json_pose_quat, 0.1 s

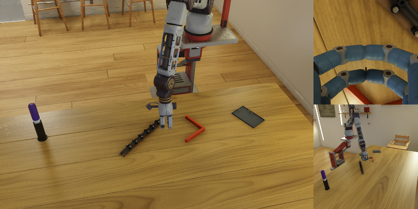R 738 -323 51, 16 1 -99, -98 15 -16, 0, tips 18 -6 129, 18 4 129, -18 7 130, -18 -7 130. Base. Camera 1802 -615 1125, -75 17 -64, 22 98 1
{"arm": {"position": [0.738, -0.323, 0.051], "rotation": [0.066, -0.650, 0.756, -0.049], "gripper": 0.000, "thumb": [0.018, -0.006, 0.129], "index": [0.018, 0.004, 0.129], "middle": [-0.018, 0.007, 0.130], "ring": [-0.018, -0.007, 0.130]}, "base": [0.000, 0.000, 0.000]}

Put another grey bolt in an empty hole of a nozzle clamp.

{"arm": {"position": [0.736, -0.348, 0.051], "rotation": [0.074, -0.618, 0.782, -0.028], "gripper": 0.001, "thumb": [0.018, 0.003, 0.123], "index": [0.018, -0.010, 0.118], "middle": [-0.018, -0.010, 0.119], "ring": [-0.018, 0.010, 0.119]}}
